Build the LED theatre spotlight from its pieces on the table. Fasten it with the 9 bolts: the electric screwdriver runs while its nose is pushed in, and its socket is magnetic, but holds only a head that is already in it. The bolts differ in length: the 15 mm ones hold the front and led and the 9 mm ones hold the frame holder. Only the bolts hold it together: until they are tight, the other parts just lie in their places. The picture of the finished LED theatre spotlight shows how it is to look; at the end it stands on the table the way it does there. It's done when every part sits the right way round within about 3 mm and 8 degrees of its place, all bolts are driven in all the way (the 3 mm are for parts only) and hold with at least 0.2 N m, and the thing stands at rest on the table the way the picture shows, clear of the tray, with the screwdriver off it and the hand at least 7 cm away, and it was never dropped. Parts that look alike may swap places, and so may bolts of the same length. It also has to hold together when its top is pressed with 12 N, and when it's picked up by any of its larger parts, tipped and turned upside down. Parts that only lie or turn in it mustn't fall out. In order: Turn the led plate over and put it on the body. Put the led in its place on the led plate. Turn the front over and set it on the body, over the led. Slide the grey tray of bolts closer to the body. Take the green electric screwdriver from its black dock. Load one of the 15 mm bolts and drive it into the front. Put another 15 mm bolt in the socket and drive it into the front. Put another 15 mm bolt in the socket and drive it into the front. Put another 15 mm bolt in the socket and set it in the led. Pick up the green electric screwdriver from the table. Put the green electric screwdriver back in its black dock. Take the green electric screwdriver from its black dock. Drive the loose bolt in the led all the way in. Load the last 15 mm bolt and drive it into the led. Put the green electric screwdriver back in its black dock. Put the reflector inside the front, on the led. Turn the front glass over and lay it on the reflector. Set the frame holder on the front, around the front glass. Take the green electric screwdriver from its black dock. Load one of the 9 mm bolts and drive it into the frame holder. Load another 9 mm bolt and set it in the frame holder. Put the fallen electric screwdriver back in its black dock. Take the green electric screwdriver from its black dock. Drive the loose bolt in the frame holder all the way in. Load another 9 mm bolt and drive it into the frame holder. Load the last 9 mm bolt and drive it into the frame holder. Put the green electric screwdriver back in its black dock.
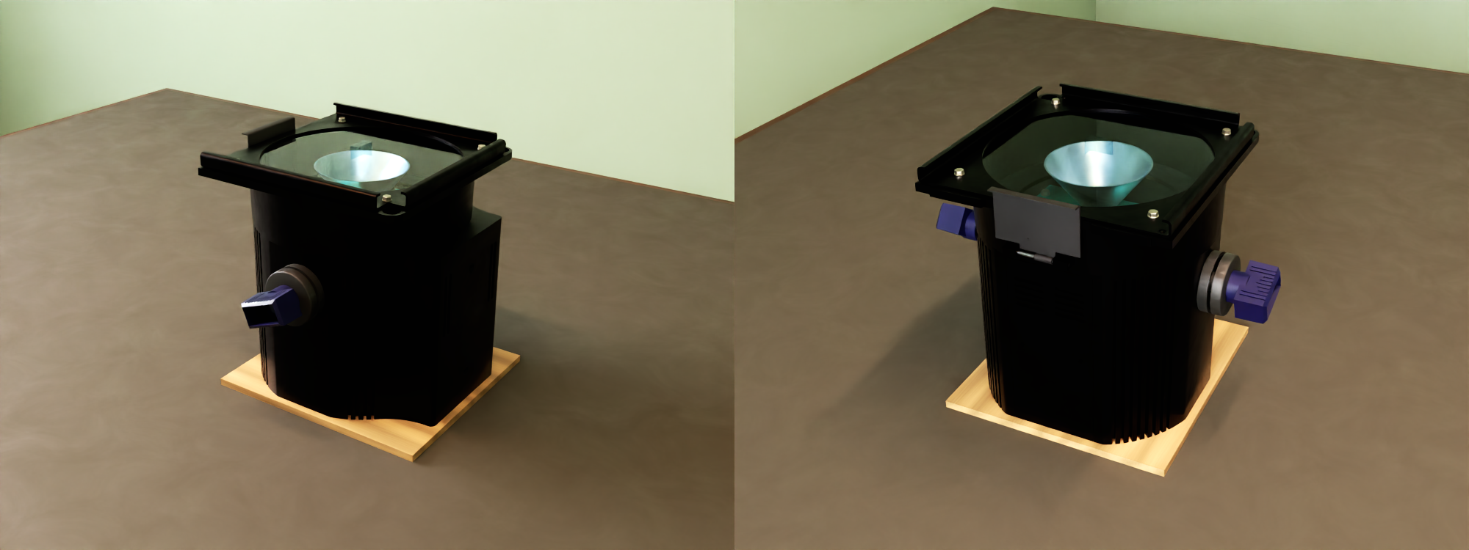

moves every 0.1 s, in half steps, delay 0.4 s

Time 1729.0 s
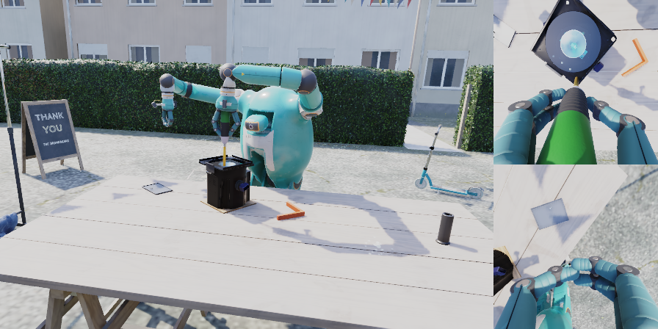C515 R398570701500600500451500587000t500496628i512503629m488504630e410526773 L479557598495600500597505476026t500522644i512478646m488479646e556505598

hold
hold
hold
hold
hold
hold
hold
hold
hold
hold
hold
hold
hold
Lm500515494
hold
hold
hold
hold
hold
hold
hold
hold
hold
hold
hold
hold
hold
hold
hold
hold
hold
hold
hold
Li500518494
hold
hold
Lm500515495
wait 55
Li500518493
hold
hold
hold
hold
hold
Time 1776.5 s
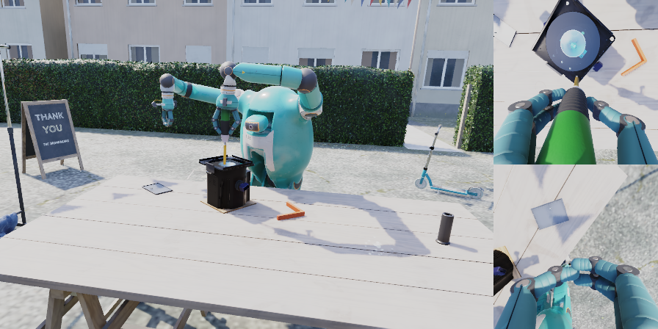C515 R398569701500600500451500587000t500496628i512503629m488504630e410526773 L479555598495600500597505476026t500522644i512478646m488479646e556504599

hold
hold
Lt500480492
hold
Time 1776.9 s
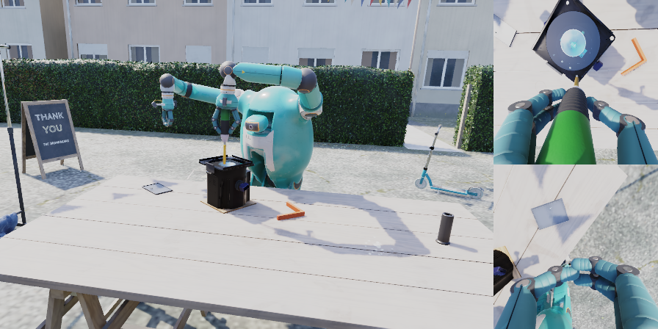C515 R398569701500600500451500587000t500496628i512503629m488504630e410526773 L479555597495600500597505476026t500522644i512478646m488479646e556504599

hold
hold
hold
hold
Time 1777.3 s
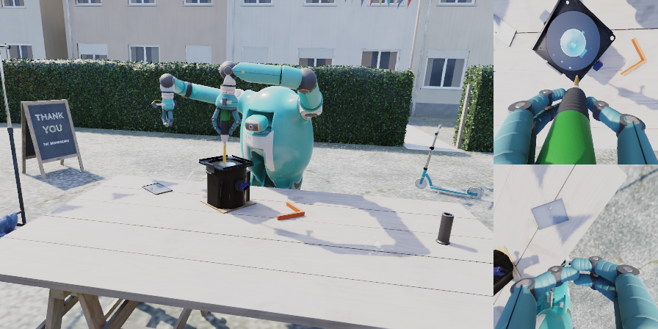C515 R398569701500600500451500587000t500496628i512503629m488504630e410526773 L479555597495600500597505476026t500522644i512478646m488479646e556504599

hold
hold
hold
hold
hold
hold
hold
hold
hold
hold
hold
Lm500515495
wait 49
Lm500515494
hold
hold
Lm500515495
hold
hold
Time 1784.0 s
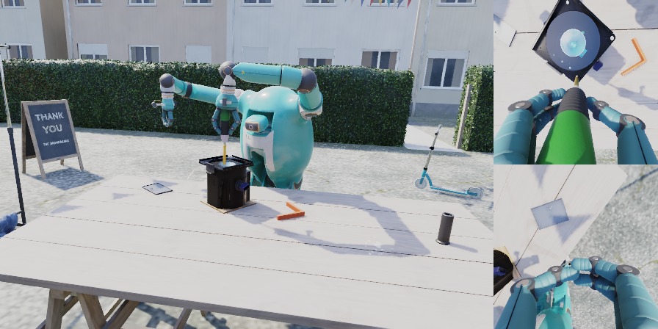C515 R398570701500600500451500587000t500496628i512503629m488504630e410526773 L479555597495600500597505476026t500522644i512478646m488479646e556504599

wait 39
L499498502
L499500504
L500504507
L500506507
L501504506
L500504503
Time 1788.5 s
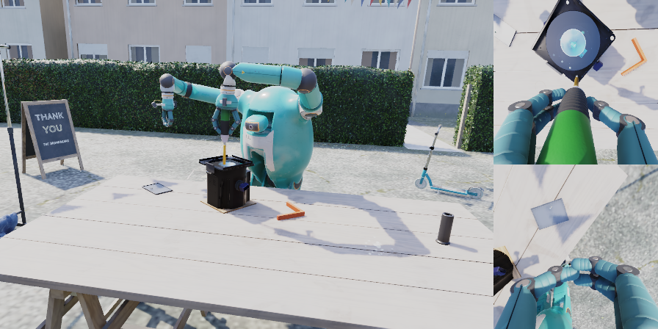C515 R398570701500600500451500587000t500496628i512503629m488504630e410526773 L479555597495600500597505476026t500522644i512478646m488479646e556504599

hold
hold
hold
hold
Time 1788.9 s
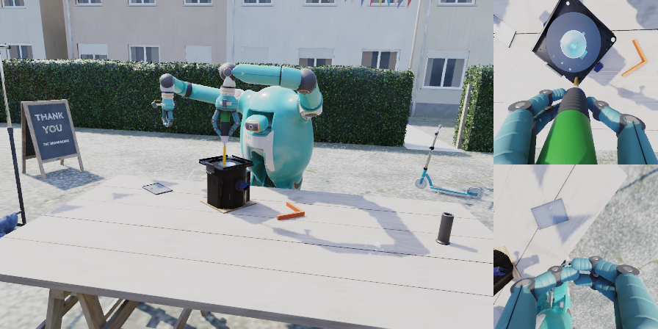C515 R398570701500600500451500587000t500496628i512503629m488504630e410526773 L479557599495600500597505476026t500522644i512478646m488479646e556504598

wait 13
Lm500515494
hold
hold
hold
hold
hold
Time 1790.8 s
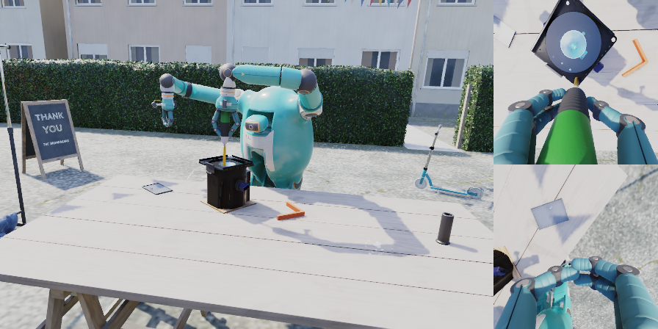C515 R398570701500600500451500587000t500496628i512503629m488504630e410526773 L479557599495600500597505476026t500522644i512478646m488479646e556505598

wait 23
Lm500515495
hold
hold
hold
hold
hold
hold
L502498501
L502500501
L500502500
L500502500
hold
L502500501
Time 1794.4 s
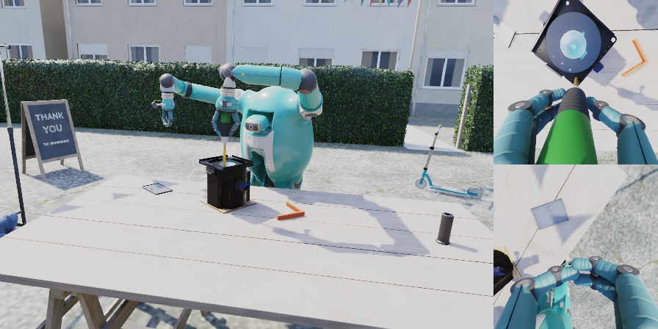C515 R398570701500600500451500587000t500496628i512503629m488504630e410526773 L479557599495600500597505476026t500522644i512478646m488479646e556505598

hold
hold
hold
hold
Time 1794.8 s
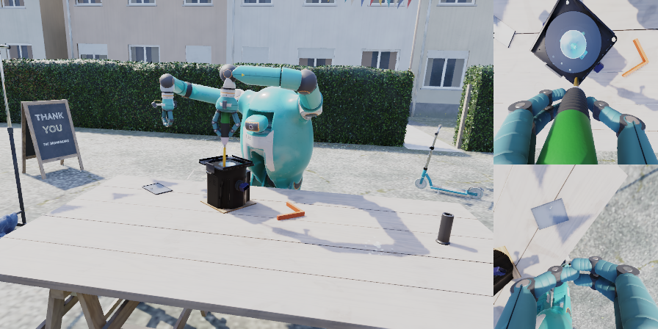C515 R398570701500600500451500587000t500496628i512503629m488504630e410526773 L479558599495600500597505476026t500522644i512478646m488479646e556505598

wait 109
L501498498
L501500498
hold
L502502501
hold
L500502500
L500504500
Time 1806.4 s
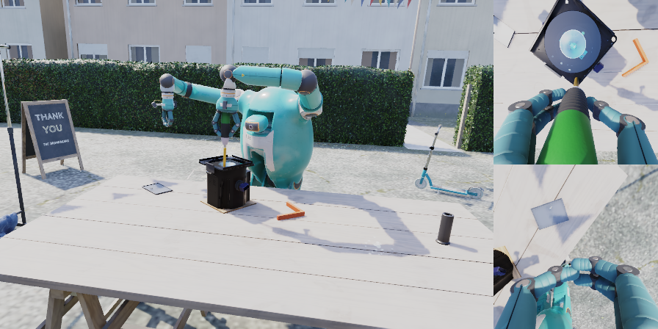C515 R398570701500600500451500587000t500496628i512503629m488504630e410526773 L479558598495600500597505476026t500522644i512478646m488479646e556505598

hold
hold
hold
hold
